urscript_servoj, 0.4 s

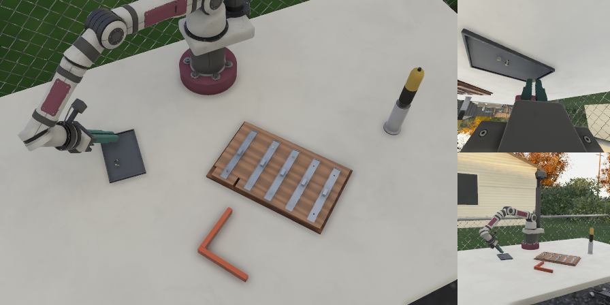R joints 69 70 59 -39 116 -39, 129 -335 33, -27 64 -72, -92 -38 0, 7. Camera 942 -368 1071, -51 23 -83, 42 91 0
servoj([1.1959, 1.2273, 1.0314, -0.6858, 2.0280, -0.6880])
rq_move(234)

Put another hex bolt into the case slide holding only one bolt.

servoj([1.0587, 0.9720, 1.4569, -0.4189, 1.6443, -0.4457])
rq_move(232)
